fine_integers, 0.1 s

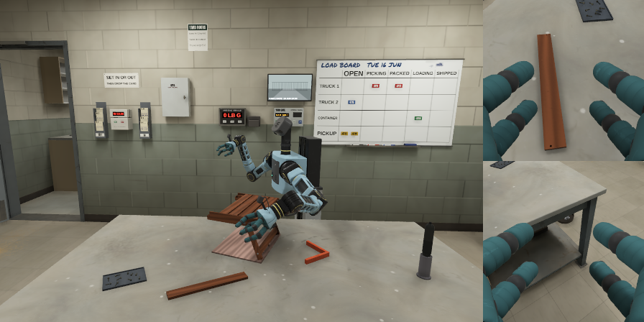R 442 -270 321, 66 67 -34, 71 -70 0, 45, tips 18 -31 131, 19 31 131, -19 31 131, -19 -31 131. L 418 760 176, 88 15 -45, 17 -99 0, 45, tips 19 31 131, 19 -31 131, -19 -31 131, -19 31 131. Base. Camera 546 1752 625, -12 -98 -18, -99 12 0
44180,-26993,32100,-20882,-8707,-14643,4547,1845,-3083,13133,1857,3084,13102,-1857,3064,13131,-1857,-3054,13126,41787,75957,17573,-25940,-2210,-15986,4507,1858,3056,13105,1857,-3071,13128,-1857,-3093,13142,-1857,3103,13118,0,0,0

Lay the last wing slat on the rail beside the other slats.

44189,-26998,32087,-20869,-8691,-14654,4558,1845,-3103,13136,1857,3119,13106,-1857,3100,13135,-1857,-3090,13131,40105,76894,12265,-25343,-3344,-15690,4577,1858,3070,13108,1857,-3147,13131,-1857,-3121,13146,-1857,3129,13122,-13,18,0
